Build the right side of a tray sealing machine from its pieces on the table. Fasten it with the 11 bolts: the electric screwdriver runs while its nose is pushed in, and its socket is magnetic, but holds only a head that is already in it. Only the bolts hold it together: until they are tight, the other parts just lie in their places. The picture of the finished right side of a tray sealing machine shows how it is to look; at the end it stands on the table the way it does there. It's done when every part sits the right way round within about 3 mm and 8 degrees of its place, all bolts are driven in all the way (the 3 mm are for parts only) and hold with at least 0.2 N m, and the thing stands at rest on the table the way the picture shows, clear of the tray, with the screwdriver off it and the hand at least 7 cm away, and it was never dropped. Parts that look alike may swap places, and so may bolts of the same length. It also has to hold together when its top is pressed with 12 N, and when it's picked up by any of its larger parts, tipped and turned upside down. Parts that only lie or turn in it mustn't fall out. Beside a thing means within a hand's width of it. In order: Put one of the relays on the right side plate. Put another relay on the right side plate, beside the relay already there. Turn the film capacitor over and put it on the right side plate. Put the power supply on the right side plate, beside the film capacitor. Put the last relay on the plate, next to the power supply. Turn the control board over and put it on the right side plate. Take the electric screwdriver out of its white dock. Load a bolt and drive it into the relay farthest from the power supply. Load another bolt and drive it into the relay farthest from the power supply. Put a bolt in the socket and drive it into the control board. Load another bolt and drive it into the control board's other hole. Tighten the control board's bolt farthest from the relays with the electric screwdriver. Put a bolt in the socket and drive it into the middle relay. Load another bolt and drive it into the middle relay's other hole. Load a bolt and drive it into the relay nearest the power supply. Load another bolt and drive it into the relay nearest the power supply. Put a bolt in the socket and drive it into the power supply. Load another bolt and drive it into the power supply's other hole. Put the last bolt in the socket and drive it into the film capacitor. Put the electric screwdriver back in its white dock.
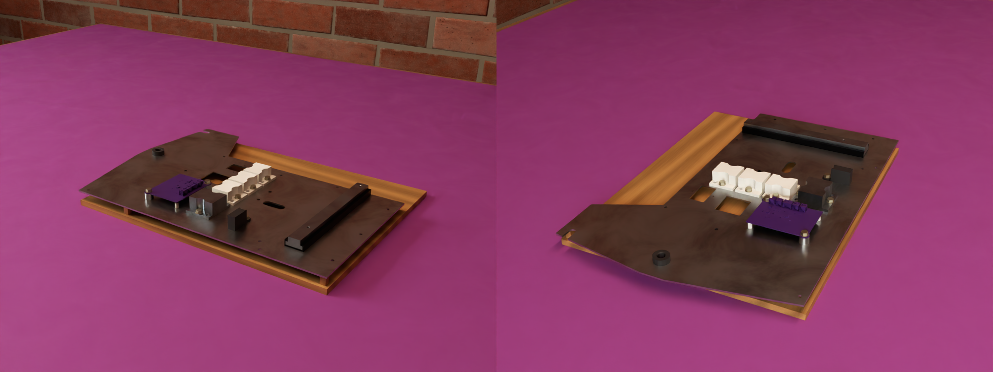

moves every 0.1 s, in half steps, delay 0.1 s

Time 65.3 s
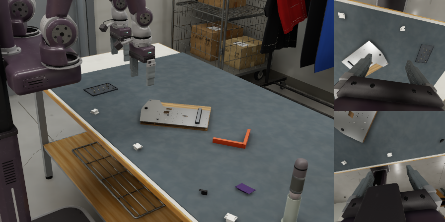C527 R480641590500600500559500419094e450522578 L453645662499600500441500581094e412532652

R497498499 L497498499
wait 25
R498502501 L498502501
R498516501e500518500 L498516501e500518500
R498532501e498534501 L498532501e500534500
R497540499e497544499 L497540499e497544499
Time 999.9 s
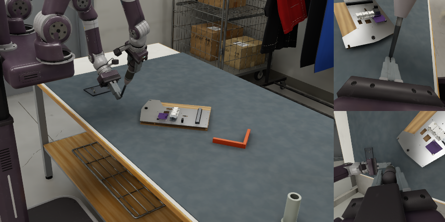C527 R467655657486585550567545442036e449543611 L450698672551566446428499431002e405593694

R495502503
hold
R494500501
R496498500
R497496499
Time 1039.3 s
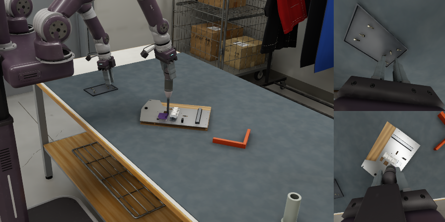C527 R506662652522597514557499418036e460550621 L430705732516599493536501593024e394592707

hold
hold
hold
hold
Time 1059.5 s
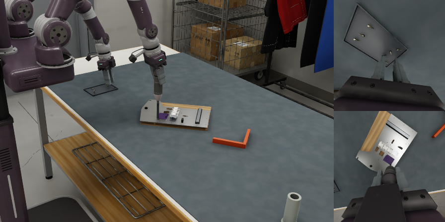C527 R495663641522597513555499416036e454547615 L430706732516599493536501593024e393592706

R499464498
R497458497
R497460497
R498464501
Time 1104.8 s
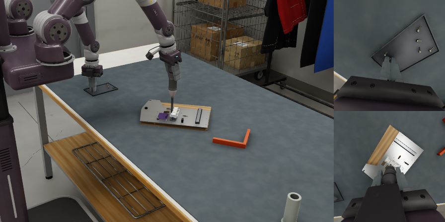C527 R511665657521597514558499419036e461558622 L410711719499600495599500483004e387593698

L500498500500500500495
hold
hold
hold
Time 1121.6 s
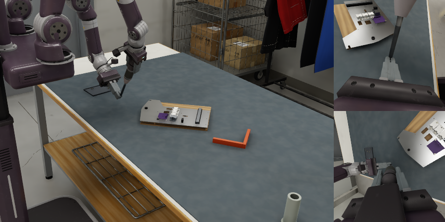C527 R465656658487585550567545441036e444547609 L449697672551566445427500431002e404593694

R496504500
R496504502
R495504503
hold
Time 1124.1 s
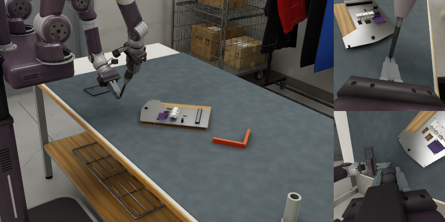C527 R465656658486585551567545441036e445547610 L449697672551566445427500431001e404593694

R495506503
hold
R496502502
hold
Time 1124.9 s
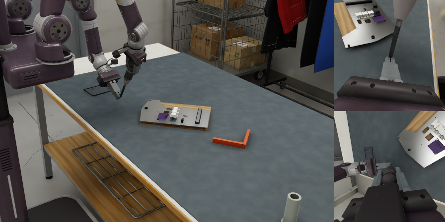C527 R465657659487585551567546442036e445548610 L449698672551566445427499431000e404593694

hold
hold
hold
hold
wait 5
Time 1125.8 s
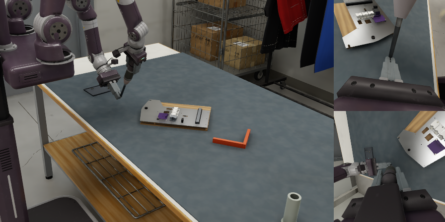C527 R465657659486585550567545441036e445547610 L449698672551566445427500431002e404593694

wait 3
L501498497499500498515
L501498497499500498508
R497498499 L499498498500500500500
L497498499
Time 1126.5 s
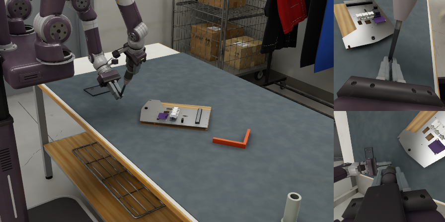C527 R465657659486585551567546442036e445548610 L449698672552566445427500431010e404593694

R499492498
R502486495
R505478491500500500500
R505476491
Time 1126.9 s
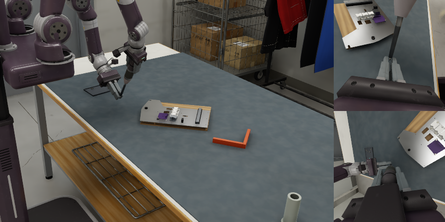C527 R466655658486585551567546442036e445547609 L449698672551566445427500431009e404593694

R503480492
R503486497
R499494498
hold
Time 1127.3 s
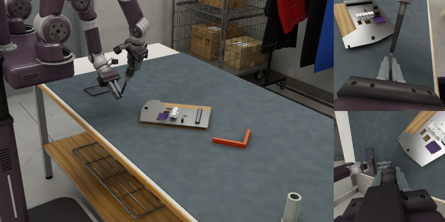C527 R467653657486585551567546442036e444544608 L449698672551566445427500431009e404593694

hold
hold
hold
hold
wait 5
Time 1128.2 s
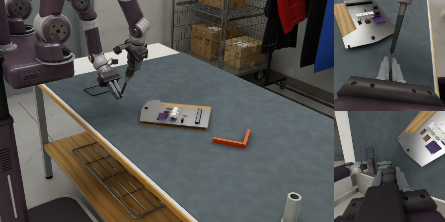C527 R467653657486585551567546442036e444544608 L449698672551566445427500431009e404593694

hold
hold
hold
hold
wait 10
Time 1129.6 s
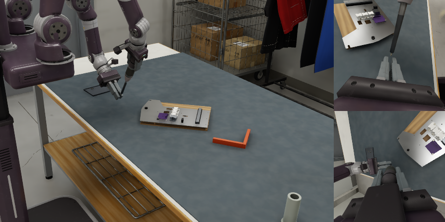C527 R467653657486585551567546442036e444544608 L449698672551566445427500431009e404593694

hold
hold
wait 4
L498498501500500500506
hold
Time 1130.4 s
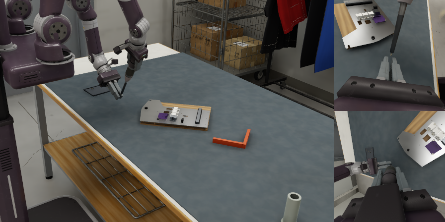C527 R467653657486585551567546442036e444544608 L449698672551566445427500431016e404593694

L493494503500500500504
L483484515
R505492497 L475480527505504497504
R520484495 L470484536515514495500
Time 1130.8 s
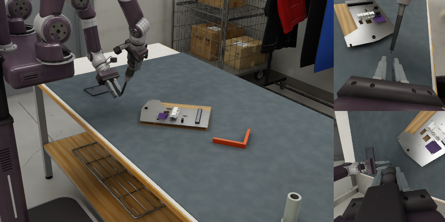C527 R467653657486585551567546442036e444544608 L447696674551566446427500431024e402591696

R539478493497502499500 L468492541528522494500
R555482495493504494500 L468498545536530492500
R569488497489508490500 L469502547542538492500
R577496500483512488500 L469504547543542493500
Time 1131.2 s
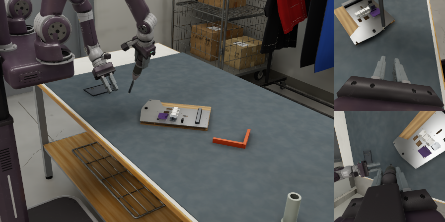C527 R477649656489588547567541438036e447543608 L440694684546575452417518448024e398586699

R580502503481514487500 L468504545541542494500
R580506503480514485500 L468502545540544497500
R581504500479514483500 L468502545541546499500
R581502498481514482500 L467502548539546500500
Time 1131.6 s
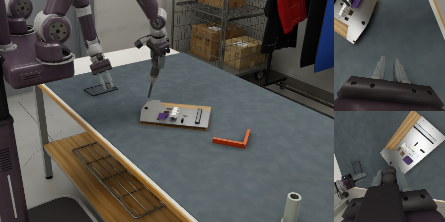C527 R497651656504595531563522426036e454546613 L433696695534587466406533491024e395580700

R578502497481514482500 L465502549536548501500
R579502499481516482500 L465502549535548504500
R571510501485514483500 L465502549535550504500
R549524502490508487500 L467500548534550506500
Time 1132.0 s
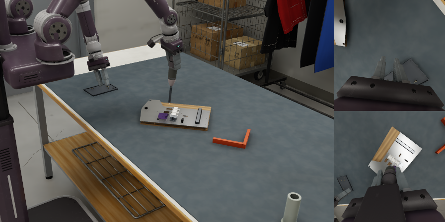C527 R513652656517597518557505418036e458549617 L426696705525594477409530527024e393577701

R525530502495504494500 L466500546531550510500
R509526500498502496500 L466500546529552511500
R500516500 L466502546527552512500
R496504500 L464506547525548515500
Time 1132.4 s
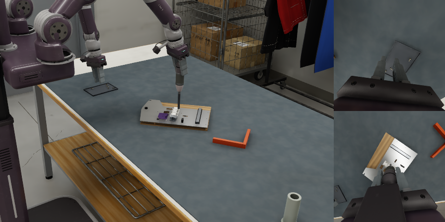C527 R518659656522597514555499416036e462557620 L419697717511599493429513569024e394574704

L468518545521540512500
L475534540512526508500
L478538530507514506500
L482530519
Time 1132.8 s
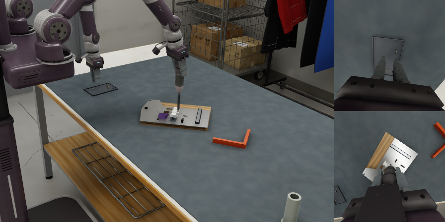C527 R518660656522597514555499416036e462557620 L414702725504600501444502583024e396577709

L487518510
hold
L497500499
hold
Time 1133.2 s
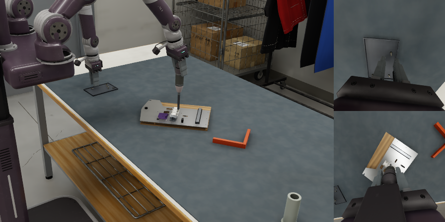C527 R518660656522597514555499416036e462557620 L412706727504600502445500583024e396581711

hold
hold
hold
hold
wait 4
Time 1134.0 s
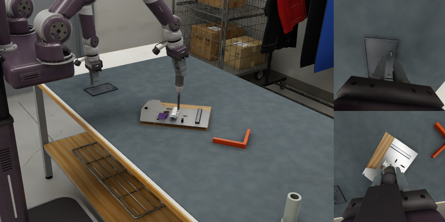C527 R518660656522597514555499416036e462557620 L412706727503600502445500583024e396581711

hold
R497500499
R495506498
R493508499
R496504500
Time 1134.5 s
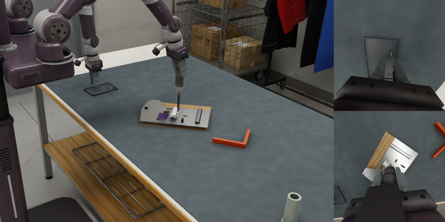C527 R518661656522597514555499416036e462558620 L412706727503600502445500583024e396581711

R497500499
R497498499
R497498499
hold
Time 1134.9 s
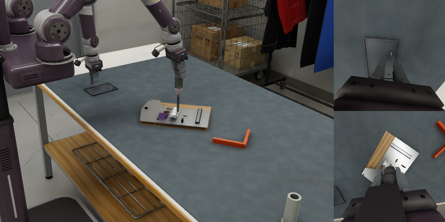C527 R517662657522597513555499416036e463559621 L412706727503600502445500583024e396581711

hold
hold
hold
hold
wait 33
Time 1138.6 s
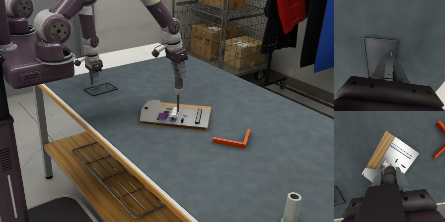C527 R517663657522597513555499416036e463559621 L412706727503600502445500583024e396581711

hold
hold
hold
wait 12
R498500496
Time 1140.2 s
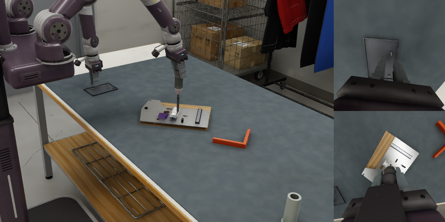C527 R517663657522597513555499416036e463559621 L412706727503600502445500583024e396581711

R498504496
R499508498
R497508499
R497510499
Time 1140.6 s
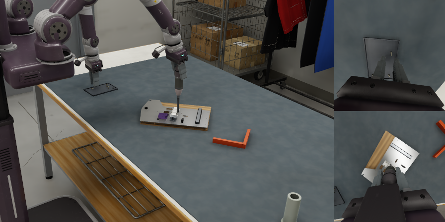C527 R518663656522597513555499416036e463560621 L412706727504600502445500583024e396581711

R498508501
hold
R500506500
R499506498
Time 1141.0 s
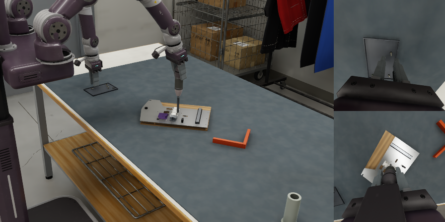C527 R517664657522597513555499417036e463561622 L412706727504600502445500583024e396581711

R499508498
R498508496
R498506496
R497506497
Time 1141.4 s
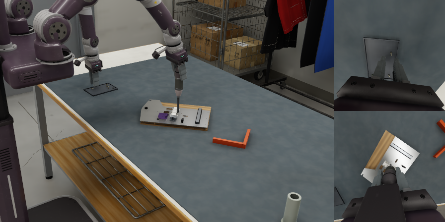C527 R518665656522597513555499417036e463561621 L412706727504600502445500583024e396581711

R497506497
R497508497
R497508497
hold
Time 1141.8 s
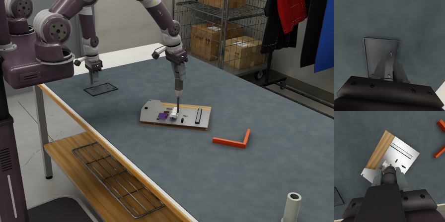C527 R517665656522597513555499416036e463560621 L412706727504600502445500583024e396581711

R497506499
hold
R497508499
hold
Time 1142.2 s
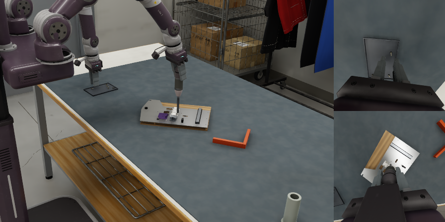C527 R517665656522597513555499416036e463561621 L412706727504600502445500583024e396581711

hold
hold
hold
hold
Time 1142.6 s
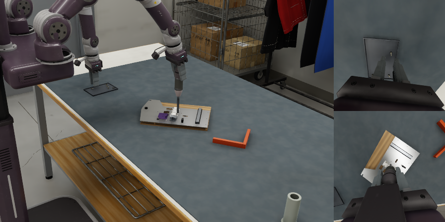C527 R517665656522597513555499416036e463561621 L412706727504600502445500583024e396581711

L499498498500500500488
R499508498 L499502498500506500500
L497506499500514500500
L497508497502518499500
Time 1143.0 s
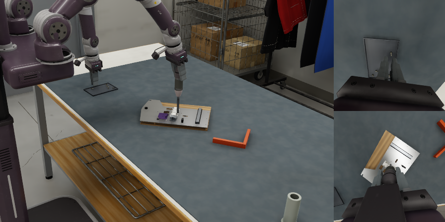C527 R517665656522597513555499417036e463561621 L412706727504600502446500584012e396582711

L497508497502520499500
L497510497500522500500
L497510499500522500500
L497510499500514500503
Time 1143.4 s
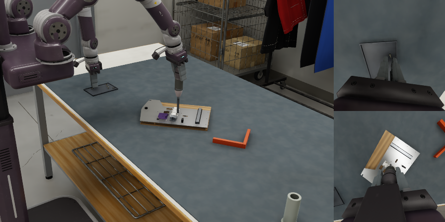C527 R517665656522597513555499416036e463561621 L411708727504600502460500592012e395584711

R497508499 L500508500
L499508498500500500497
L499498498
hold
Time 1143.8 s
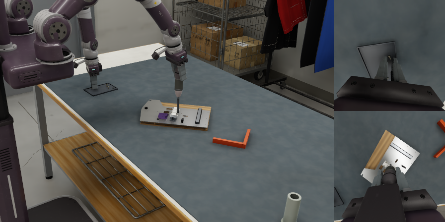C527 R517665656522597513555499417036e463561622 L411710727504600502466500594014e395586711

hold
hold
hold
hold
